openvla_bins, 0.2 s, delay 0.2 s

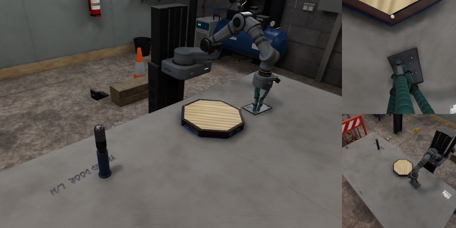R 466 -32 1420, -5 85 52, -86 -30 41, 11. Base. Camera 715, 4 -85 -52

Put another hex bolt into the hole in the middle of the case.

128 129 128 128 128 128 22 128 128 128
